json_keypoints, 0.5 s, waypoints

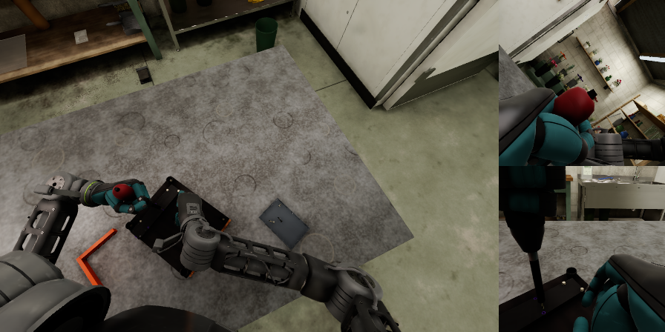R 221 261 95, -20 46 -87, 91 41 0, 7, tips 17 32 106, 18 63 107, 6 44 74, -10 41 66. L 176 264 259, -40 -92 2, -92 40 -1, 0, tips 34 -65 102, 20 -39 67, 5 -38 67, -9 -35 61. Base. Camera 211 22 737, 33 14 -93, 40 -92 0
{"right": {"points": [245.5, 206.6, 199.4, 208.9, 255.9, 95.4, 233.3, 266.7, 95.4], "thumb": [17.3, 31.6, 106.1], "index": [18.3, 62.7, 107.5], "middle": [6.1, 43.8, 74.0], "ring": [-9.8, 40.5, 65.8]}, "left": {"points": [223.9, 373.7, 256.6, 166.9, 267.7, 259.2, 185.3, 259.7, 259.3], "thumb": [34.2, -64.9, 101.9], "index": [20.2, -38.6, 67.1], "middle": [5.0, -37.7, 66.7], "ring": [-9.3, -34.8, 60.8]}, "base": [0.0, 0.0, 0.000]}

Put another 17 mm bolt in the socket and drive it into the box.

{"right": {"points": [245.8, 206.5, 199.3, 208.9, 255.8, 95.5, 233.5, 266.8, 95.4], "thumb": [17.2, 31.6, 106.0], "index": [18.2, 62.6, 107.4], "middle": [6.1, 43.7, 73.7], "ring": [-9.8, 40.5, 65.6]}, "left": {"points": [223.8, 373.6, 251.2, 166.8, 267.5, 253.0, 185.1, 259.5, 253.1], "thumb": [33.1, -67.9, 100.9], "index": [21.7, -46.7, 57.2], "middle": [5.4, -44.7, 57.7], "ring": [-10.5, -41.8, 54.0]}, "base": [-0.1, -0.1, 0.000]}
